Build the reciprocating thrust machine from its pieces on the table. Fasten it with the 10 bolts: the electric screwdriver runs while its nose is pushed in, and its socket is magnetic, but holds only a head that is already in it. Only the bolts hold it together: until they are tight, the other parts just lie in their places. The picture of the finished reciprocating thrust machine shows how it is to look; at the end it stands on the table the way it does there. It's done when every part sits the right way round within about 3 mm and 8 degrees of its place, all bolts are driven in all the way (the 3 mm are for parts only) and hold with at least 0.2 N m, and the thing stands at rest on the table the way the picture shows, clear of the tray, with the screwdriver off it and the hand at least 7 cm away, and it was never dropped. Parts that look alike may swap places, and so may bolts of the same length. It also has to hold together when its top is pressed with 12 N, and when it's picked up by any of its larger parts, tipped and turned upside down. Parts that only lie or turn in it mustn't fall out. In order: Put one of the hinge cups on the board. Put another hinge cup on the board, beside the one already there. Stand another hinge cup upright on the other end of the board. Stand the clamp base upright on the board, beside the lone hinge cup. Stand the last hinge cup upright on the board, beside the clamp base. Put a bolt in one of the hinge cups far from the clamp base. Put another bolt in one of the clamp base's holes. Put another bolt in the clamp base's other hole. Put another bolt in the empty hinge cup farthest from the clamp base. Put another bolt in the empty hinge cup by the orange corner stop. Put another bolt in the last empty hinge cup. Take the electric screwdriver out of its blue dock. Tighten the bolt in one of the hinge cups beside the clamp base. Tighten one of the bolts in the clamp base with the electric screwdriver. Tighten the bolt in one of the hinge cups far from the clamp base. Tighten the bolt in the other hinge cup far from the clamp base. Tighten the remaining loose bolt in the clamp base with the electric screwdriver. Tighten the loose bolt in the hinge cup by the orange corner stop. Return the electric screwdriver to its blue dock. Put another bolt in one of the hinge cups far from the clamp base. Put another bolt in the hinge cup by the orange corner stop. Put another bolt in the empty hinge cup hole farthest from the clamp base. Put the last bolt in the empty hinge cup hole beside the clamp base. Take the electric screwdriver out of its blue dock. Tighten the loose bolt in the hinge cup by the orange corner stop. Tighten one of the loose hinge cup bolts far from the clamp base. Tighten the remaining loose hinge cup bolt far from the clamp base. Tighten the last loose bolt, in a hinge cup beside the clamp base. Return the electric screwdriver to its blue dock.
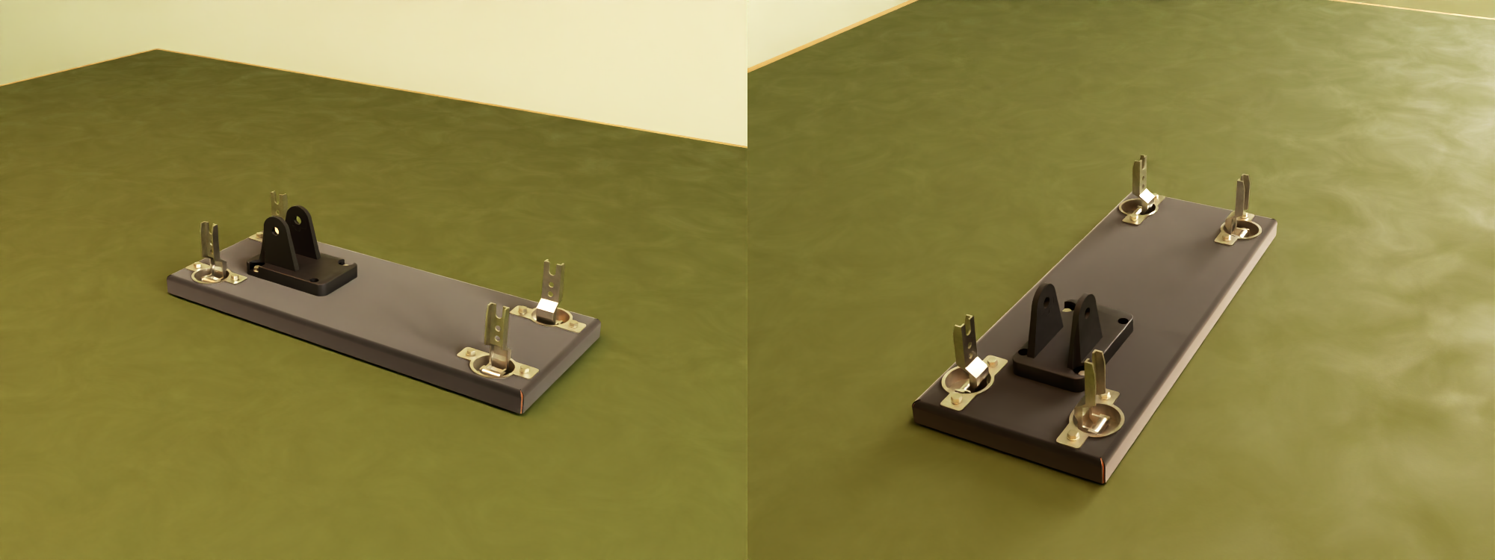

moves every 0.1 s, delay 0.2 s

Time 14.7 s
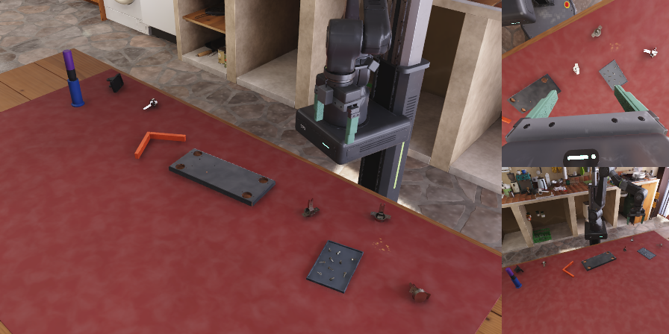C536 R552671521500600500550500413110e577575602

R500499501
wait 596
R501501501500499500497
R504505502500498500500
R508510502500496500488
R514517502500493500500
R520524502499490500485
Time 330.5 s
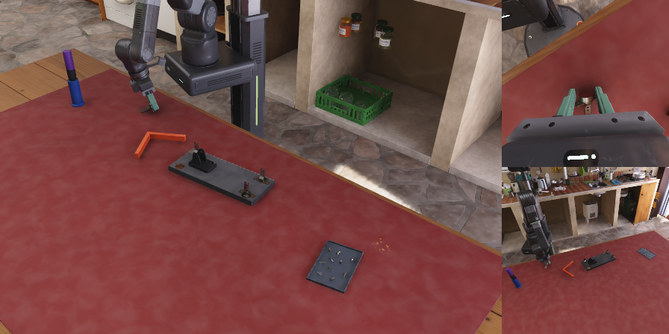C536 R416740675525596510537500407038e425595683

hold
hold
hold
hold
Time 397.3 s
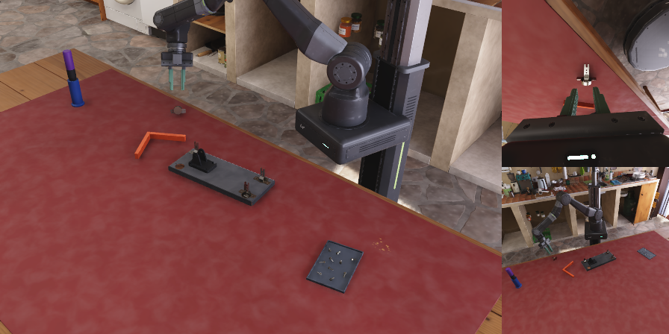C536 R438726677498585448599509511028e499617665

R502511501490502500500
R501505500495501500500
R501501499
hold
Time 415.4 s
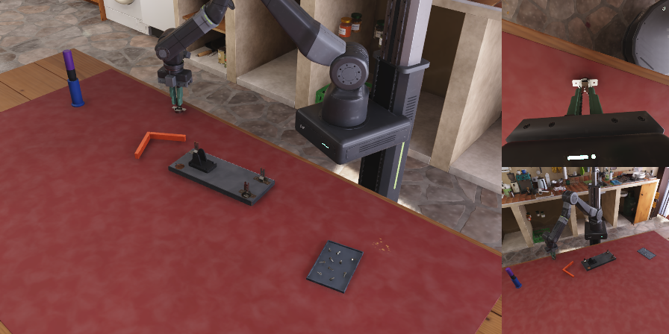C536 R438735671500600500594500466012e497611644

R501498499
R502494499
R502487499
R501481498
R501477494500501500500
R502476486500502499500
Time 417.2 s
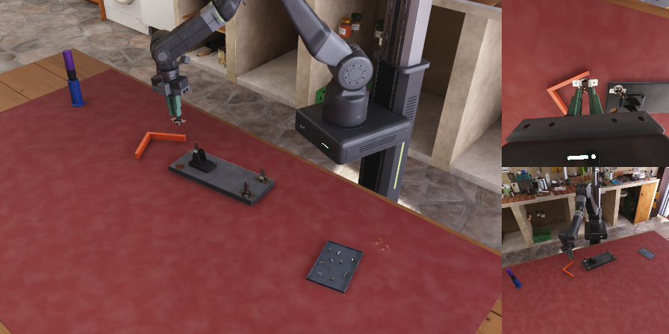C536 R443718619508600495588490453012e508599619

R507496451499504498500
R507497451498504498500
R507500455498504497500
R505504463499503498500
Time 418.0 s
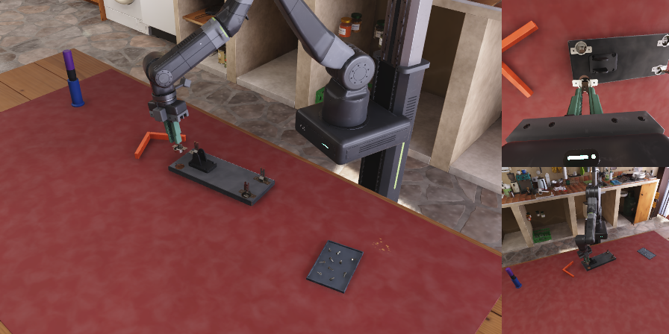C536 R447720582514599491582483445012e510602601

R501514500
R501510500500500500500
R501505500
hold
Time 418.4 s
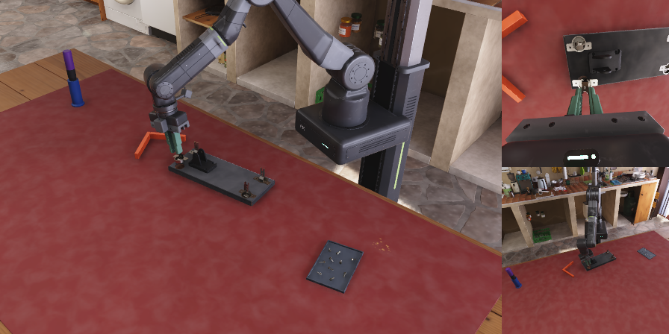C536 R448727581514599491581483444012e507606598

hold
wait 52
R501501500
R501503500499498501500
R500505500498497501500
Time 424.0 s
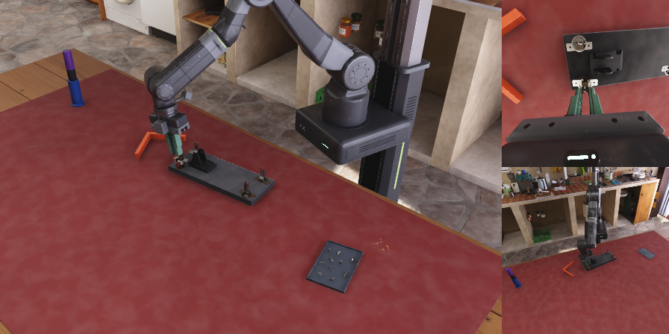C536 R448728581514599491581483444012e507607598

R500505500498498501500
R501503500499499501500
hold
hold
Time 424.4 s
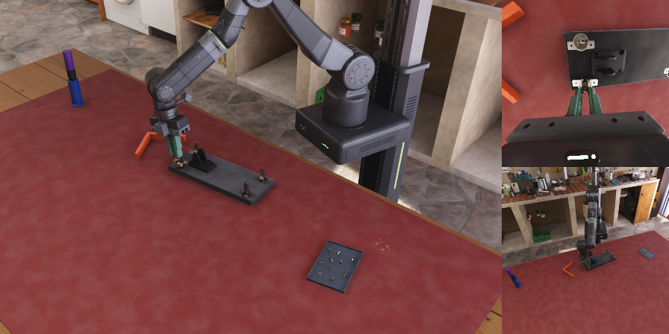C536 R447730580513598489583483447012e506607598

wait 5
R501500501
hold
R500501500
R501501500
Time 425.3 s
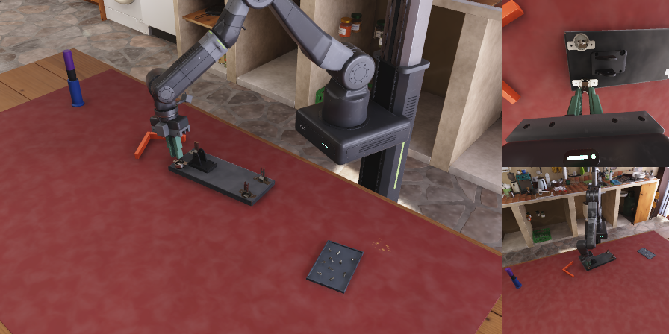C536 R447730581513599489583483447012e506607598

R501501500
R501501500
hold
R501500501
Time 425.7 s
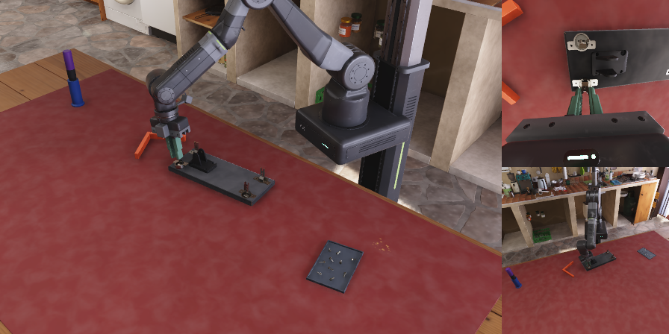C536 R447731580513599489583483447012e505608598

R500499501
R500499502
R500500501
R500500501
R500499501501499501500
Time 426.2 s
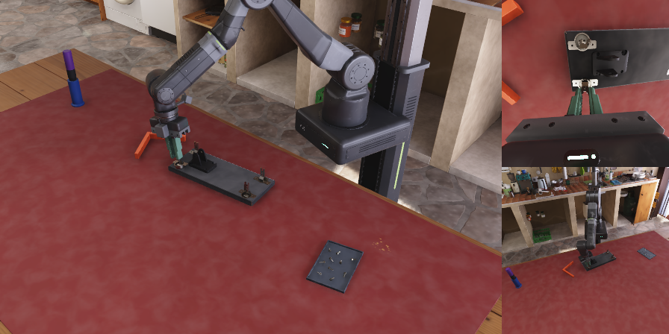C536 R447731581513599489583483447012e505608598

R501499501502499503500
R501499500504500505500
R502500499505500506500
R503501499505500507500
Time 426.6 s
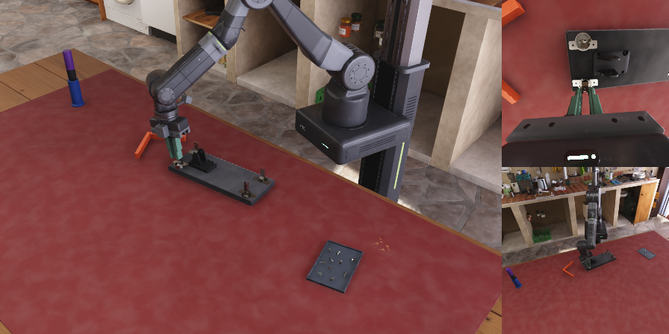C536 R447731581511599490584485448012e506608597

R503500499504500507500
R503500499503500506500
R502501499502500503500
R501502499
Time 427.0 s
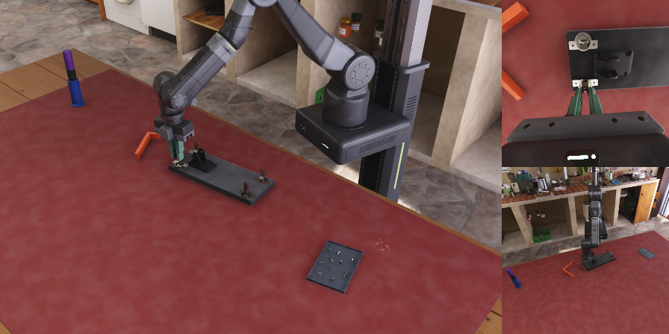C536 R448732580502600497585497447012e509605595

R501502500
R501502500
R501502500
R501502500
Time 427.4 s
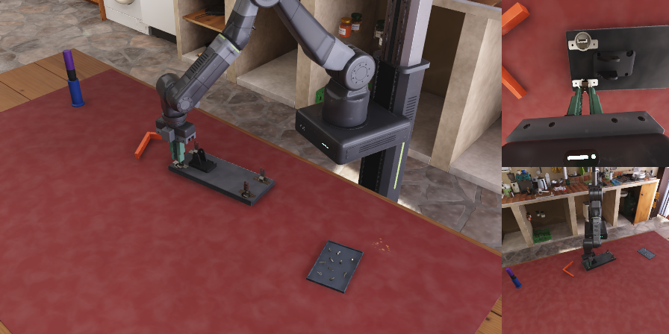C536 R448733580499600499585500447012e510605594

hold
R502501500
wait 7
R501501500500500500514
R501501500500500500512
hold
hold
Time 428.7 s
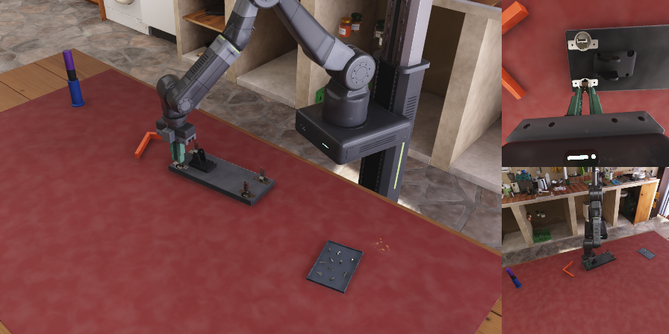C536 R448733580499600499585501447012e509606593

hold
hold
hold
R501496500
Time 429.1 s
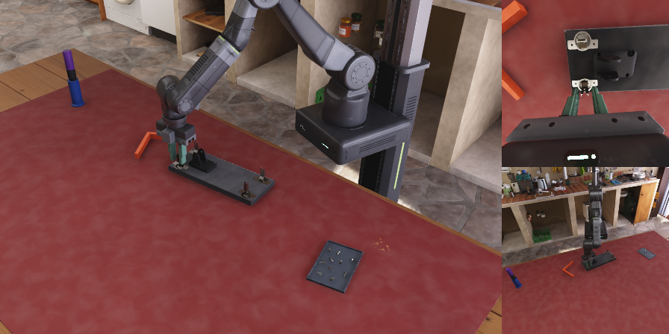C536 R448734580499600499585500447024e509606593

R501491500
R501484500
R501477500
R501477500
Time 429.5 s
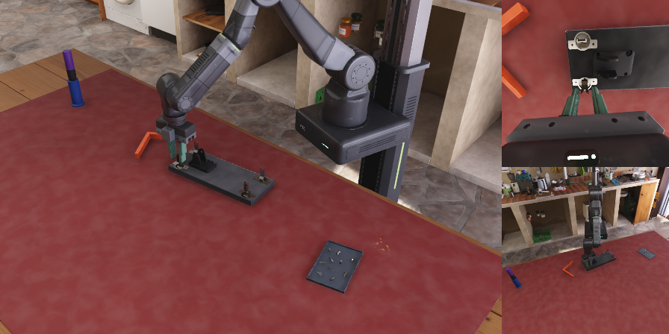C536 R448730580499600499585501447024e511604594

R501483501
R500490500
hold
hold
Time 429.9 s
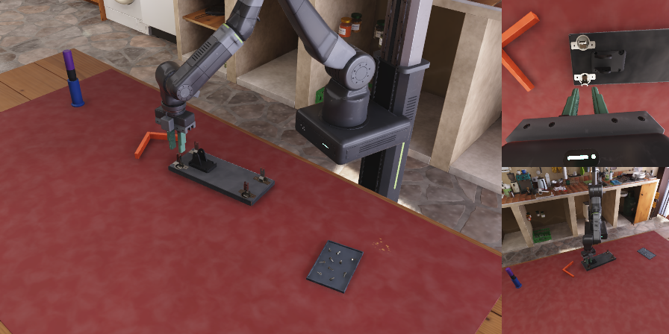C536 R448723580499600499585501447024e514601596

hold
hold
hold
hold
hold
hold
hold
hold
hold
hold
hold
R501499501
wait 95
R501499500
R504499497500501500500
R507499493500502500500
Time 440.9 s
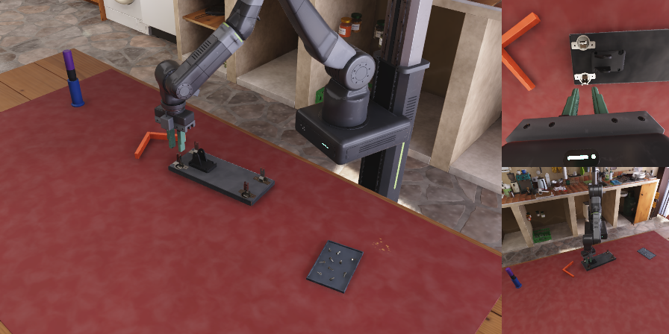C536 R448723580499600499585500447024e515600596

R514500487500503500500
R520500481500505500500
R527499475500508500500
R532498470499509500500
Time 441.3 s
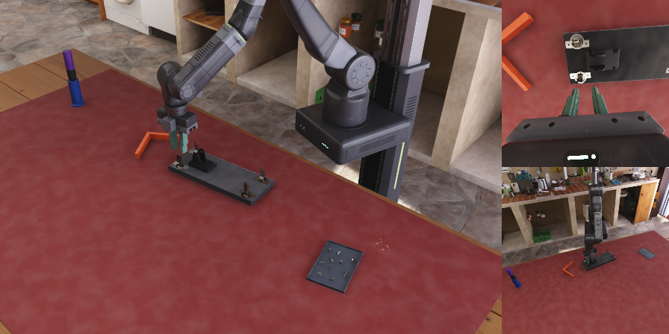C536 R451723577499600499583500444024e516599594

R535498466499509500500
R536499465500510499505
R536499465500510499500
R535499465500510500500
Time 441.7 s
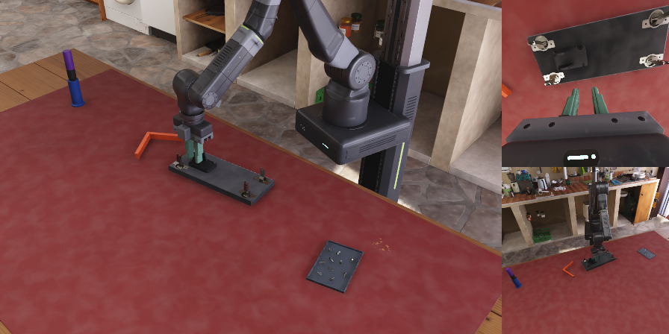C536 R466722561499600499574500433024e527596586

R535499465500510500496
R535499465500510499500
R534499465499510499500
R535500465499509500508
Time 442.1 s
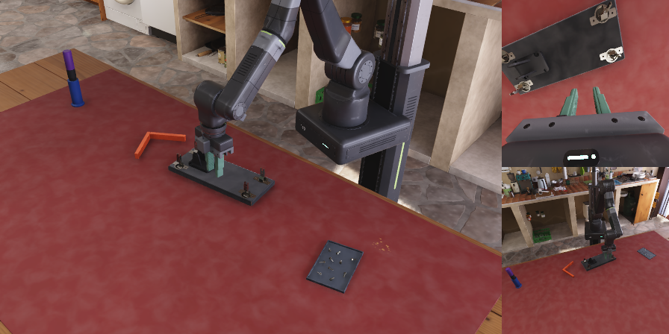C536 R480722547499600500564501423029e534595580

R536500466499509500500
R536499466500510499500
R536498465500510499500
R536499465499510500500
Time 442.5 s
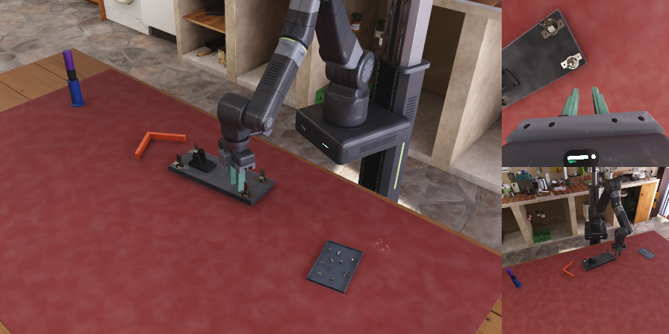C536 R495723532499600499552500415025e543595573

R535499466499510500500
R535499465500510499500
R535500465500509499500
R535500466499509500505
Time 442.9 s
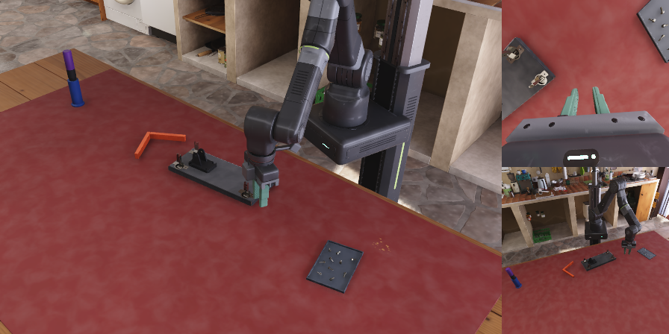C536 R511722515499600500538500407027e551597566

R535499467499510500500
R535499467500510500500
R534500467500510499500
R533500466499509499500
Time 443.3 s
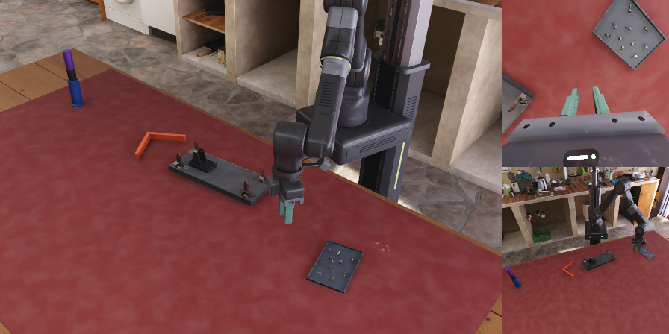C536 R528722498499600500521500402032e562601557

R530499470499508500500
R525499476500507500500
R518499484500505499503
R511499490499503499500
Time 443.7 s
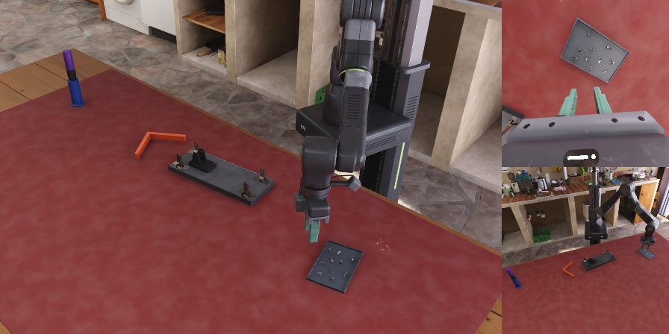C536 R540723485499600500509500400032e568605551

R506499496
R503499500500501500495
hold
R500499501
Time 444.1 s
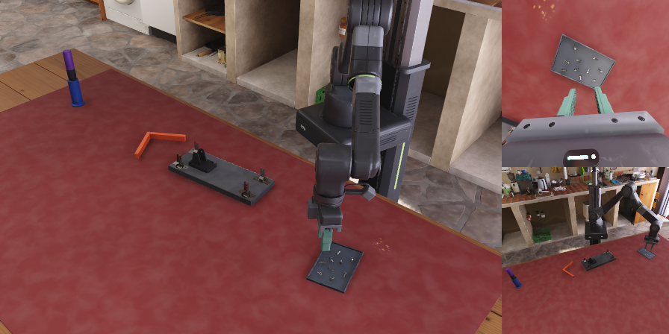C536 R546723479500600500504500400035e570608549

R500499501499499500505
hold
R500499501500500500500
hold
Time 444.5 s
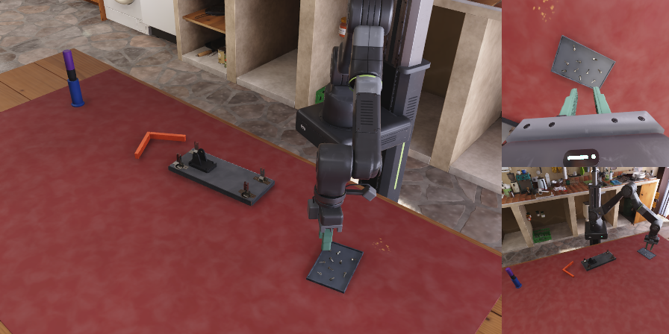C536 R546723479500600500504500400030e571608549

hold
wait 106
R501499501500500499503
R502500502500500496500
R503501503500500492497
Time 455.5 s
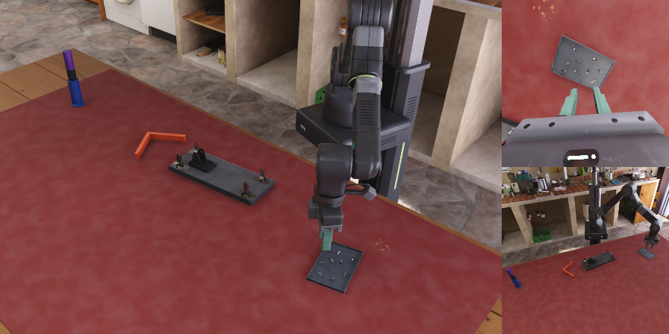C536 R546723479500600500504500400030e570608549

R505502504501500487500
R507503504502499481493
R509504505502499475500
R510504507502499472496
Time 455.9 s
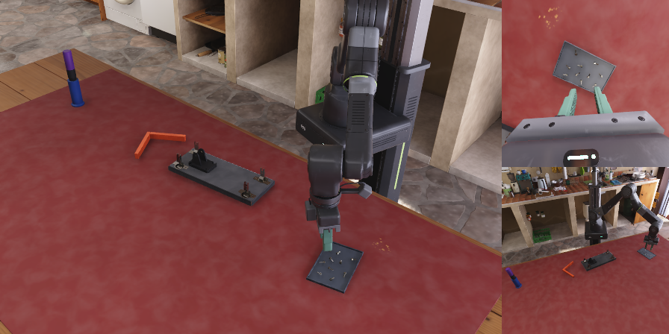C536 R548724480512599501504500400030e567609548

R510503507501499470500
R510503507501500470497
R510504506502500471500
R509505506502499474500
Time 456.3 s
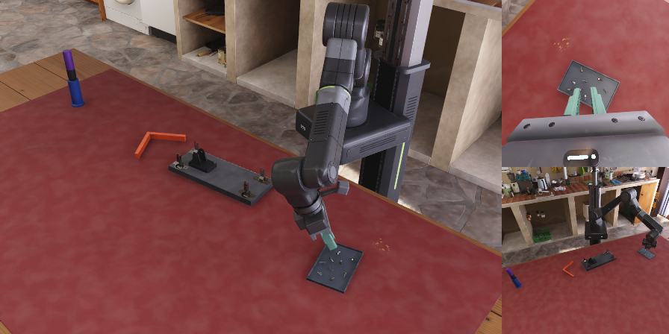C536 R552726482550586503506501400019e556616545

R506509505501499478500
R504512505500500484497
R503514503500500490500
R502513502500500495500
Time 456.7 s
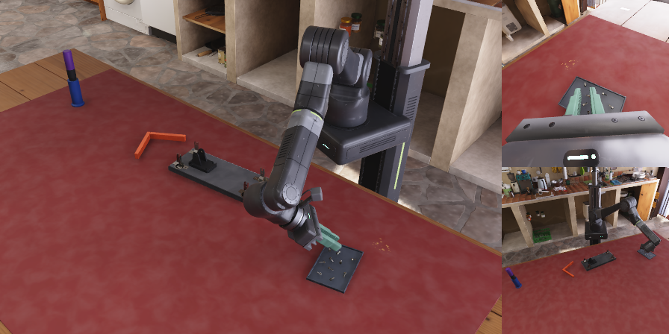C536 R555729484579561505507500400016e545629540

R501511502
R500507502
hold
hold
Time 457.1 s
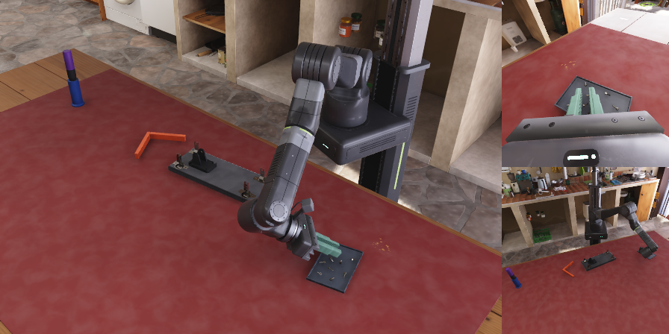C536 R556735484584553505506500400013e542636538

R501499501500500500500
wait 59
R502499501
R505500501500499500500
R510503502
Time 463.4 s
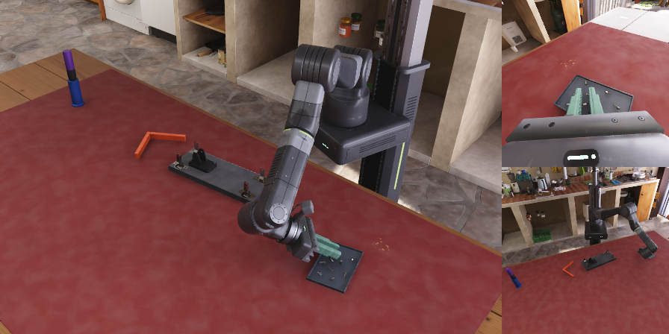C536 R556736484584553505506500400013e542637538

R514505502500499500500
R515505502500499500500
R514505502500499500500
R512504502
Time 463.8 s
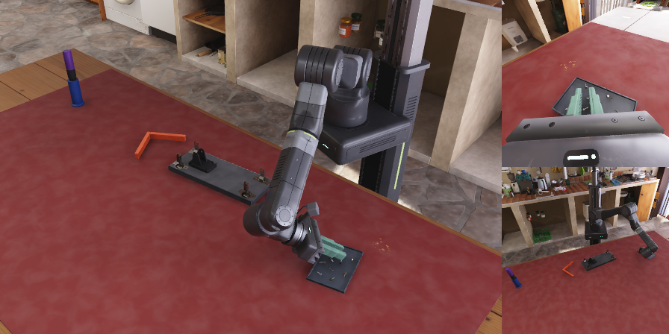C536 R560737485584553507508500400013e544637537

R509504502
R506504502
R506504502
R505503502
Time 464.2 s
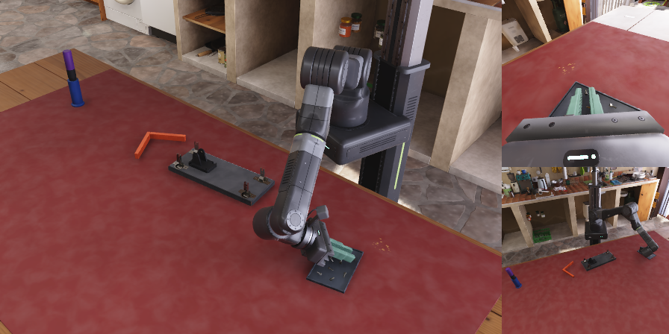C536 R566740485584553508509500400013e547638535

R503502501
hold
hold
hold
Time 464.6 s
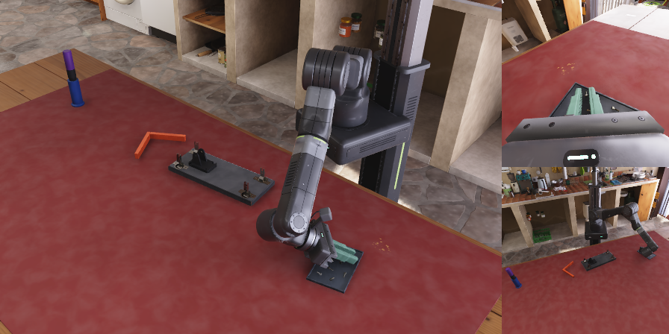C536 R567741485584553507509500400013e547638535

hold
hold
hold
hold
hold
R501500501500500500487
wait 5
R500500502
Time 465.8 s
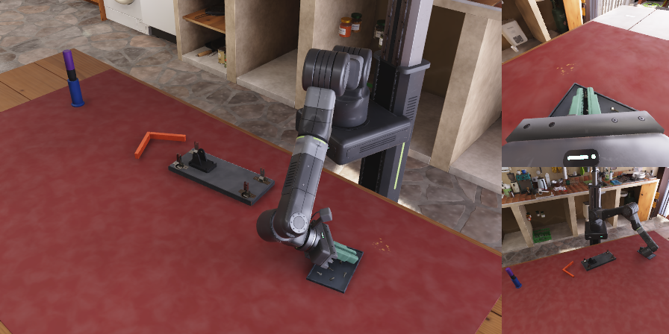C536 R567741485585553507508500400006e547638535

R499498502
R497495501
R494490500
R491487500
R491488500
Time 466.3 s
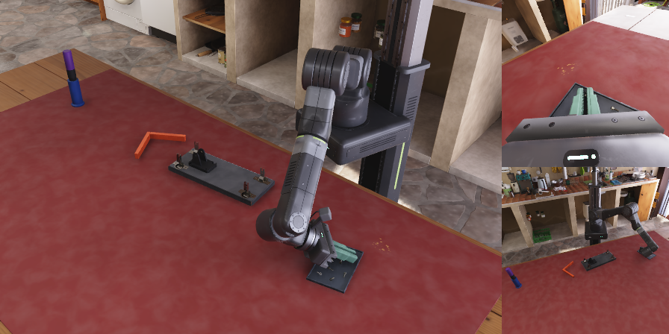C536 R566740485585553508509500400006e547637536

R494492500
R497496501
hold
hold
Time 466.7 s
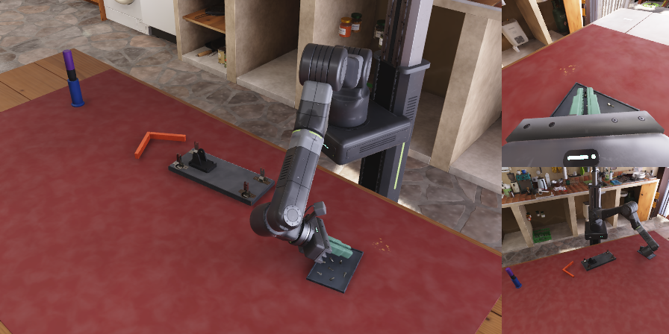C536 R563736485585553507509500400006e545636537

hold
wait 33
R501495501
R500490501
R498484503500500501500
